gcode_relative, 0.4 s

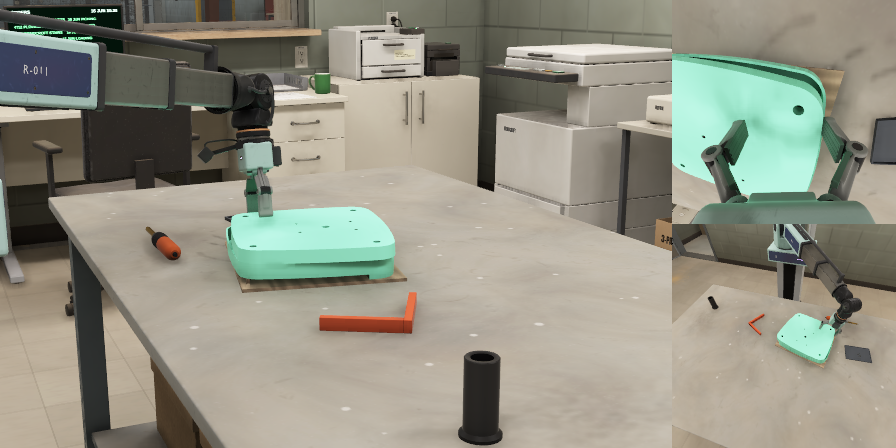R 650 417 66, -3 -22 -97, 12 97 -22, 90. Base. Camera 43 -1250 473, 40 88 -23, 91 -42 -1

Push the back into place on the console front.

G91 G1 X0.0 Y0.0 Z0.0 A0.0 B0.0 C0.0 S89.7
